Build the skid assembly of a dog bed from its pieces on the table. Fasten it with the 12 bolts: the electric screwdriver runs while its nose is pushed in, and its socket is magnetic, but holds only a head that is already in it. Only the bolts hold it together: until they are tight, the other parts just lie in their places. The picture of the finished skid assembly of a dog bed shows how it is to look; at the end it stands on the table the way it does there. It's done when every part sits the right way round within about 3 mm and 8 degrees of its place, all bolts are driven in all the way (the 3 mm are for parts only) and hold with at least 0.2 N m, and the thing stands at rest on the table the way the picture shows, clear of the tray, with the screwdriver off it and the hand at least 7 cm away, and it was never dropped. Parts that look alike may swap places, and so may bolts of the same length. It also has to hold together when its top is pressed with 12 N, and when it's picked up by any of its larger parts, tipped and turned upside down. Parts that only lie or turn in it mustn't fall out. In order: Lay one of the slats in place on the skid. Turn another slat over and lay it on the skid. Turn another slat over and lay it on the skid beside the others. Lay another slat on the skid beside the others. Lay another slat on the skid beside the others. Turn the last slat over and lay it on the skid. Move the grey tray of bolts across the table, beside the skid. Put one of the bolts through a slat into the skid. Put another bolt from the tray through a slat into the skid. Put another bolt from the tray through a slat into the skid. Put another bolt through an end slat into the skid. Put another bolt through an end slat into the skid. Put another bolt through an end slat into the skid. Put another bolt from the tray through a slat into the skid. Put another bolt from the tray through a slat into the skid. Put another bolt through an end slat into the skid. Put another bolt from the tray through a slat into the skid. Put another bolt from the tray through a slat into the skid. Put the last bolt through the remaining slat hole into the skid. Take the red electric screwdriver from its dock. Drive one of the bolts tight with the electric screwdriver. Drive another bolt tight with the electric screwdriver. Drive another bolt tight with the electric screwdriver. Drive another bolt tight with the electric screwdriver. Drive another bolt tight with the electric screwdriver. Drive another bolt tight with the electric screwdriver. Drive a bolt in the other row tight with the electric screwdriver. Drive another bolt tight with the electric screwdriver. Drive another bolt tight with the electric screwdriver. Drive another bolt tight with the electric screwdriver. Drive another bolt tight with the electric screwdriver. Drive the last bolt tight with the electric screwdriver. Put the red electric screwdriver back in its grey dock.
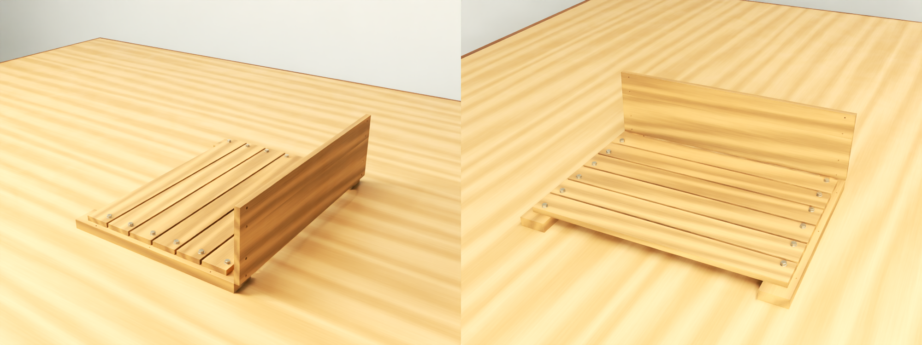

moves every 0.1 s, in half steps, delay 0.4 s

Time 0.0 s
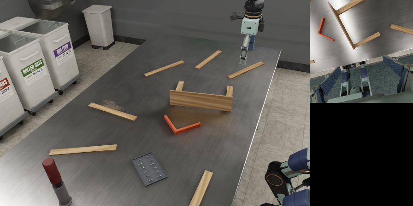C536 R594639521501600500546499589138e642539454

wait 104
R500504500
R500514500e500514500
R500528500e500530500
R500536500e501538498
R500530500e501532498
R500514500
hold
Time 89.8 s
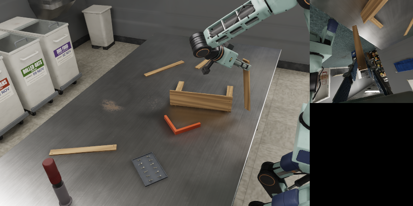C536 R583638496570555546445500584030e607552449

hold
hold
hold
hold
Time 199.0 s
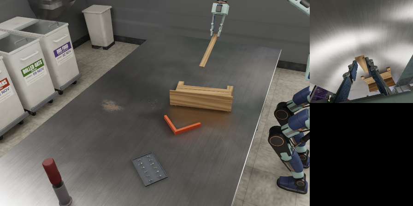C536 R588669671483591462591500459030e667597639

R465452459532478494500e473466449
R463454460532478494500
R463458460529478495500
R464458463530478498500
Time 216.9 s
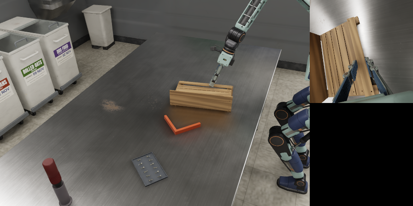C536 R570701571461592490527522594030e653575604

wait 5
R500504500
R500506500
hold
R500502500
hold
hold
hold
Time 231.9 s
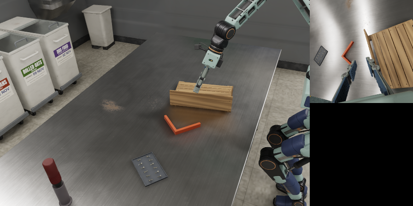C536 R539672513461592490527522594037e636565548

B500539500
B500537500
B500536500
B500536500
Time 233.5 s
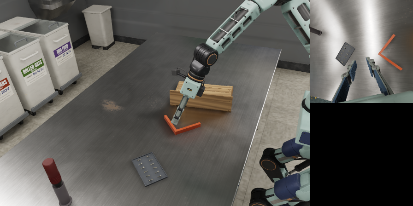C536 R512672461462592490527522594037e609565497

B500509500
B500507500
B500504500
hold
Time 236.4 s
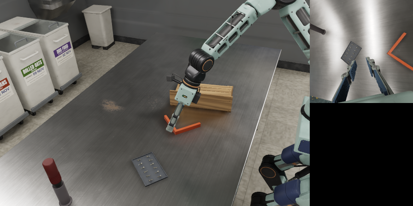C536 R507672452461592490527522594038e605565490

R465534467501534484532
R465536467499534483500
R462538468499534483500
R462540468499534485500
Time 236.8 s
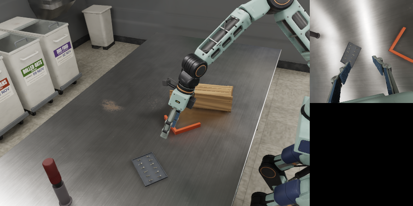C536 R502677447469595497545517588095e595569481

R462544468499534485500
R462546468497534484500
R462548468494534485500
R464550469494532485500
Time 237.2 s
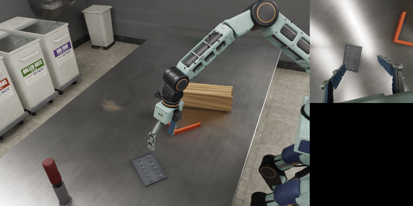C536 R495684441481598502565511575112e584578474

R469548473496528488500
R473546478494522492500
R481538487497514495500
R491530495
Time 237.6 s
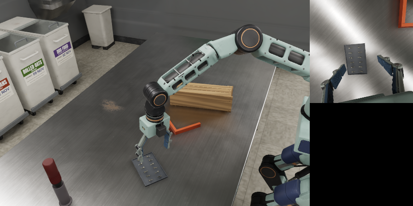C536 R486695434496600502585502553112e568599461

R497518497
R499506502499500502500
hold
hold
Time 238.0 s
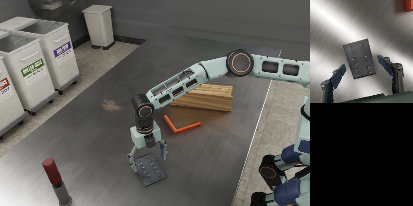C536 R482703430502600500590498543112e564612455

hold
hold
hold
hold
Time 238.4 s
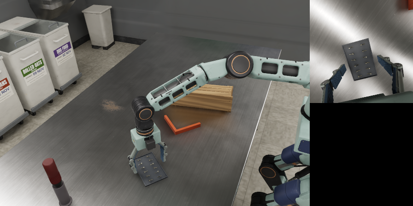C536 R482705431501600500590499543112e564613455

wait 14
R498510499
R496524501
R498524499
hold
hold
hold
R499500502500500500468
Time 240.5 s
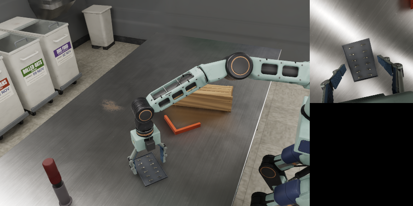C536 R482707431501600500590499543112e563615454

hold
R500500500
hold
hold
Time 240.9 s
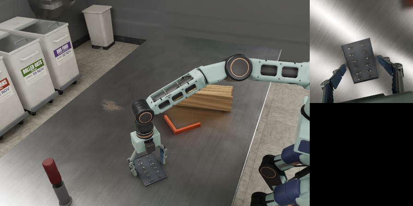C536 R482708430501600500590499543112e563615454

hold
hold
hold
hold
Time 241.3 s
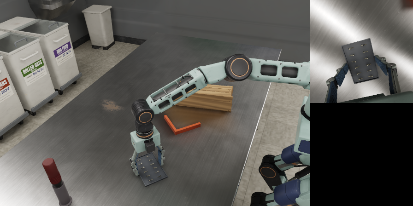C536 R482708431500600500590500543096e563615454

hold
hold
hold
hold
hold
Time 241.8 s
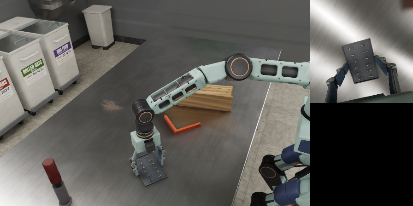C536 R482708431501600500590499543096e563615454

hold
hold
hold
hold
hold
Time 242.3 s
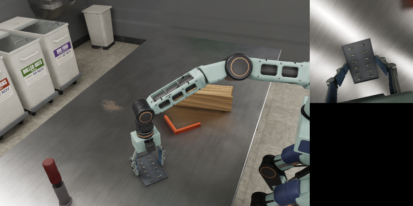C536 R482708431500600500590499543096e563615455

hold
hold
hold
hold
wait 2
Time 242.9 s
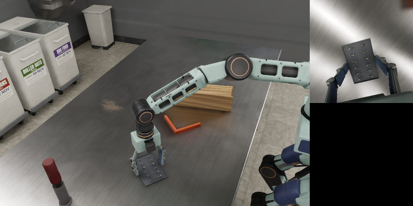C536 R482708431501600500590499543096e563615454

hold
hold
hold
hold
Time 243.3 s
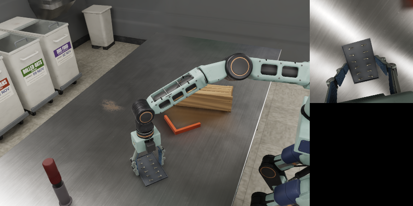C536 R482708431500600500590500543096e563615455

R498498499
R498488499e501500504
R498474499
R500456500
R500436500
R500436500
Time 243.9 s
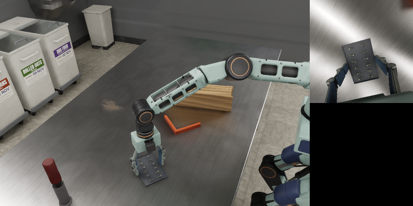C536 R482708431501600500590499543096e563615455

R500442500
R500448500
R500454500
R500472500
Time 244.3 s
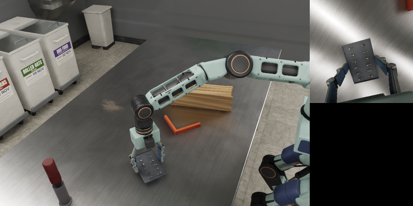C536 R482701430501600500590499543096e564612455

hold
hold
hold
R502492501
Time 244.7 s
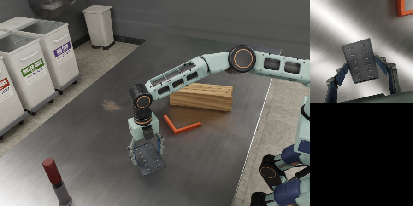C536 R482691430501600500590499543096e565607454

hold
B500498500
B500494500
B500489500
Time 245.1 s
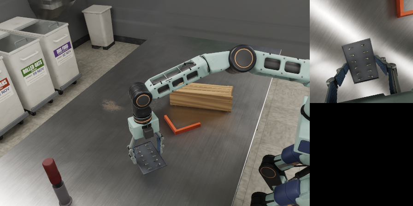C536 R482691430501600500590499543096e565607454

B500485500
B500480500
B500476500
B500472500
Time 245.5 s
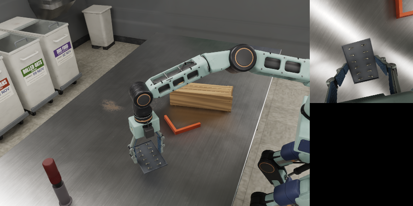C536 R482691432501600500590499543096e566607455

B500470500
B500467500
B500465500
B500463500
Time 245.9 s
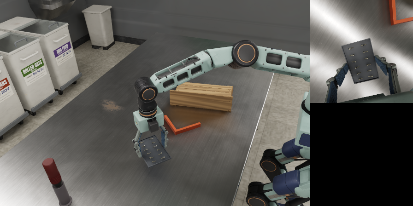C536 R487691440501600500590499543096e570607463

B500463500
B501463500
B501463500
B500464500
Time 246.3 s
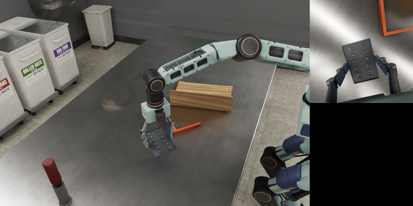C536 R493691453501600500590499543096e576607475

B500466500
B500469500
B500472501
B500475500
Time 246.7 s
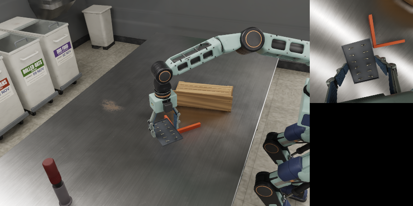C536 R502691469501600500590499543096e585607493

B500478500
B500483500
B500488500
B500492500
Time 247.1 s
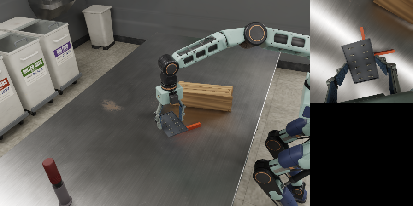C536 R507691480501600500590499543096e591607504

hold
hold
hold
hold
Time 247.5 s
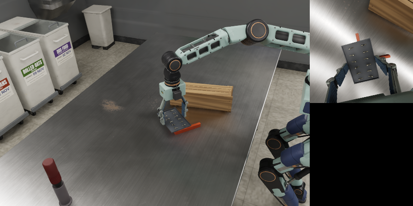C536 R510691485501600500590499543096e594607509

hold
hold
hold
hold
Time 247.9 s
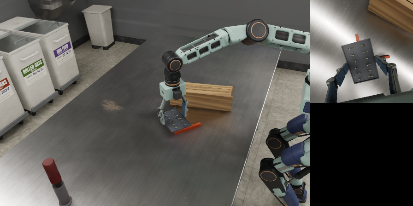C536 R510691485501600500590499543096e594607509

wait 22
R503488503
R511476512
R520464523
R528460537
R536464550500498500500
R543468561
R550472565
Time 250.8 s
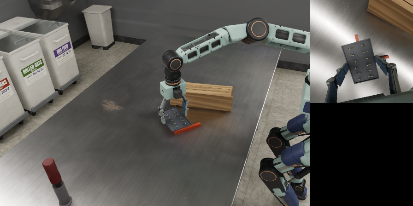C536 R511689486501600500590499543096e594605511

R551476568501498498500
R551480568e539460553
R549484567
R551488568498498499500
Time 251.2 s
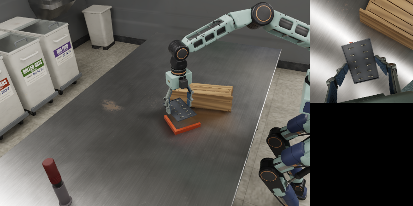C536 R519682498500600500590500544096e603589524

R551490568
R550490570501498498500
R549488567
R550490565
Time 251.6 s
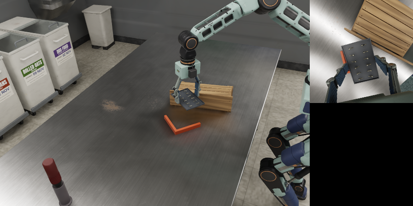C536 R529680511500600501589499545096e610582532

R549492567500498500500
R549494569e541482535
R549496569
R552498570501498498500
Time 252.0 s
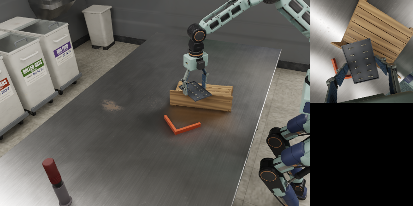C536 R541679528501600500589499546096e622573542

R553500568
R554502566
R553502568e541490529
R552502570501498498500
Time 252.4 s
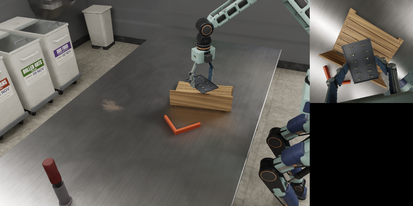C536 R551679543500600500588500547096e631569549

R550500570
R549502569
R549504569502500501500
R552506566502498501500
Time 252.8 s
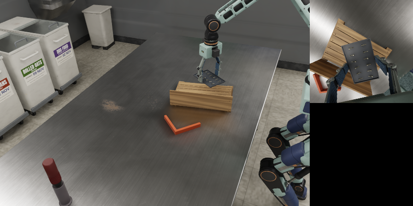C536 R563681557501600500588499548096e640567555

R552506566e537502527
R552508566500498500500
R554510566
R552510566
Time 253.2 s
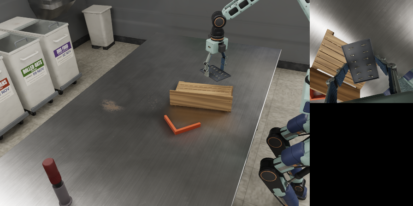C536 R572683571501600500587499549096e646566558

R550510565501498498500
R550512565
R550514565
R549514567
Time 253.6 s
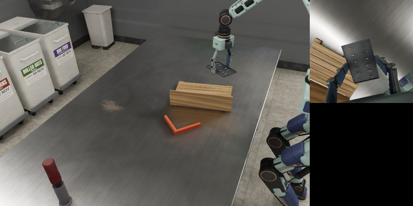C536 R585686587501600500586499551096e655568565

R549516567502498501500e534522530
R550520565
R547524560
R542526558500498500500
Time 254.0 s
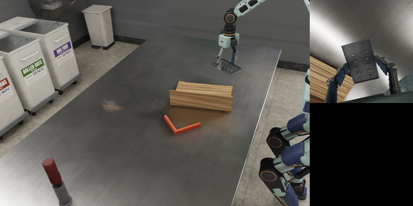C536 R594690599501600500586499552096e659570569

R538528551
R532530542
R522530528
R513528517
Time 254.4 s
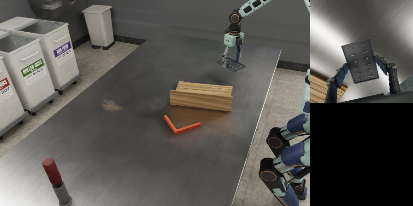C536 R606696615501600500585499553096e666577577

R504520508
R502512501
R498502499
hold
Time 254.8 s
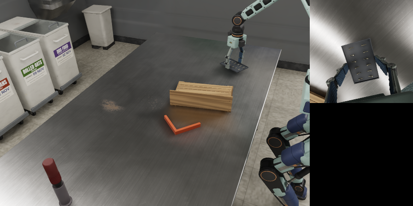C536 R611704623501600500584499553096e668582581

hold
hold
hold
hold
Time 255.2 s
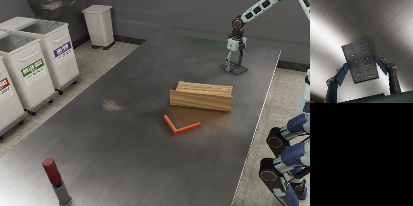C536 R612708624501600500585499553096e667584582

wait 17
R500498500
R500500500
hold
R503502499500500500516
hold
R501502498
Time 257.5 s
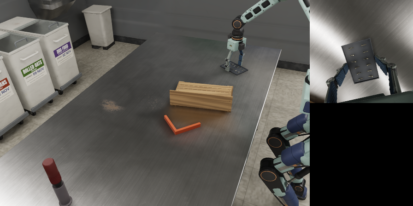C536 R612708624501600500584499554096e667584582

hold
hold
hold
hold
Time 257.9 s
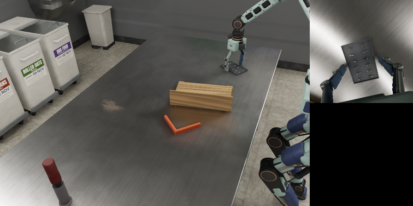C536 R612708624501600500584499554112e667584582

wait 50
R500496500
R500488500
R500480500
R500476500
R502474501496504499500
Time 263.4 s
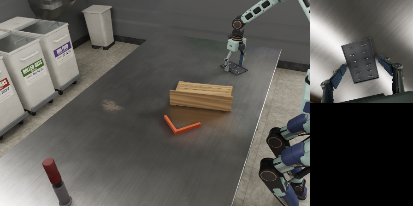C536 R612708624501600500584499554112e667584582

R504478499491512495500
R507484498485522493500
R509488497480528491500
R509490497478528490460e497532520
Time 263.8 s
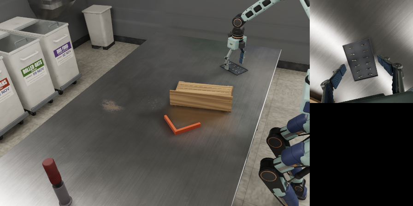C536 R612704624501600500585499553112e668582581

R509494499479528493460
R509496499479528493460
R509496497477530494460
R509498497476530496460
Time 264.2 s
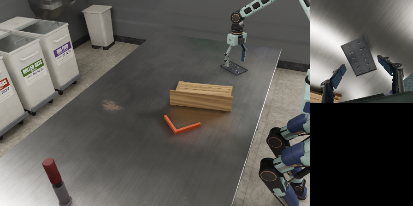C536 R614700624506599488592500538112e667586583

R511498499478528497460
R509498499477528499474
R508498496477530499500
R509500497478530501500
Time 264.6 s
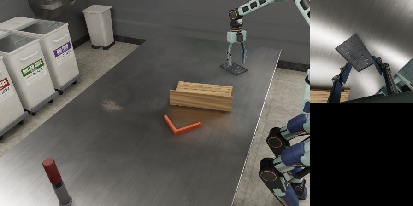C536 R615699623506596472598500520069e666592586

R507498498478530503500
R507498498478528503500
R507500498477528505500
R509500499477530507500
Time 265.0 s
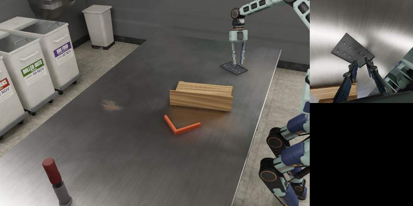C536 R617699623499590456600500498028e667599590

R507500498478530508500
R507502498478530508500
R508502496480528510500e546530507
R509502499479528512500
